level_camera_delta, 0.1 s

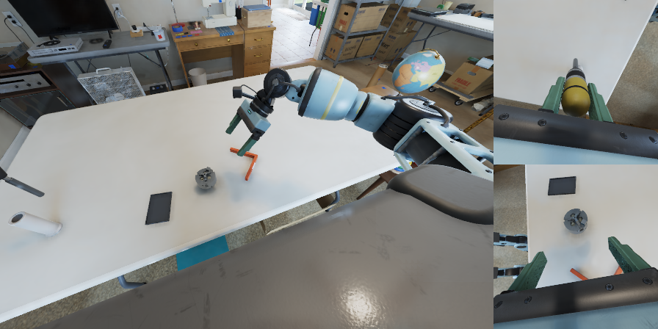R -38 384 385, -59 77 -25, -39 0 92, 99. L -591 262 216, 1 100 0, 38 0 -92, 35. Base. Head -20 53. Camera 576, 0 80 60, 100 0 0

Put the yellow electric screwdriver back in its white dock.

R500498501500500500500 L467498467500500500466 B500500500
